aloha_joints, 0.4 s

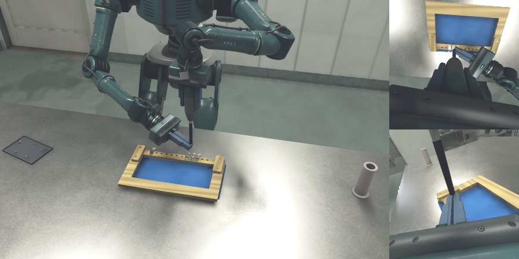R joints 34 9 -63 74 -93 19 -56, 485 165 80, 34 90 -27, 94 -35 1, 2. L joints 78 36 -68 94 81 -106 46, 491 176 248, -1 0 -100, -15 -99 0, 35. Torso joints 411. Base. Camera 1361 393 832, -77 -18 -61, -23 97 0
[1.358, 0.637, -1.179, 1.633, 1.420, -1.845, 0.797, 0.32, 0.601, 0.152, -1.104, 1.300, -1.625, 0.326, -0.969, 0.02, 0.411, 0.000, 0.000, 0.000]

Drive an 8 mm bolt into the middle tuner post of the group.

[1.360, 0.637, -1.181, 1.633, 1.420, -1.845, 0.736, 0.01, 0.600, 0.154, -1.102, 1.305, -1.620, 0.324, -0.976, 0.00, 0.411, 0.000, 0.000, 0.000]
